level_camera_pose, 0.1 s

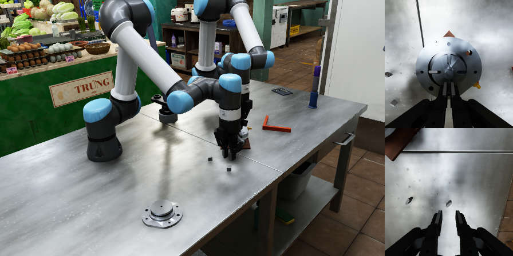R 112 593 1004, -1 100 0, 71 1 -71, 26. L 179 572 1212, 0 100 0, 74 0 67, 4. Camera 673, -2 43 90, 100 4 0
R528648501499600500571501429026 L545643553500600500574500567004

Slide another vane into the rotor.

L545643553500600500574500567000
